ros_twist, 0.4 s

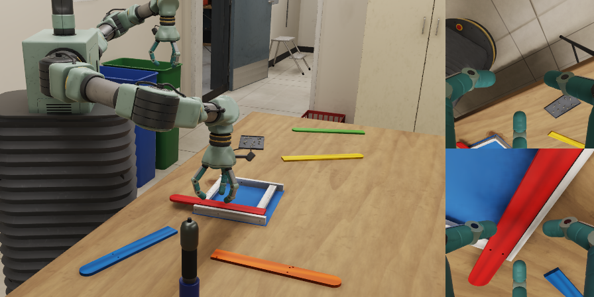R 459 -293 813, -4 -10 -99, -40 -91 11, 60, tips 0 -38 140, 33 19 140, -33 19 140. L 329 428 1050, 0 0 -100, 45 89 0, 64, tips 0 40 142, 35 -20 142, -35 -20 142. Base. Camera 322 -1583 1421, 11 93 -34, 99 -11 2

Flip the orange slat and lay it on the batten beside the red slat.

right_twist: {linear: {x: 0.008, y: -0.017, z: 0.043}, angular: {x: 0.00, y: -0.03, z: -0.27}}
right_gripper: {position: 0.060}
right_thumb: {thumb_x: 0.000, thumb_y: 0.000, thumb_z: 0.000}
right_index: {index_x: 0.000, index_y: 0.000, index_z: 0.000}
right_middle: {middle_x: 0.000, middle_y: 0.000, middle_z: 0.000}
left_twist: {linear: {x: 0.000, y: 0.000, z: 0.000}, angular: {x: 0.00, y: 0.00, z: 0.00}}
left_gripper: {position: 0.063}
left_thumb: {thumb_x: 0.000, thumb_y: 0.000, thumb_z: 0.000}
left_index: {index_x: 0.000, index_y: 0.000, index_z: 0.000}
left_middle: {middle_x: 0.000, middle_y: 0.000, middle_z: 0.000}
cmd_vel: {linear: {x: 0.000, y: 0.000}, angular: {z: 0.000}}
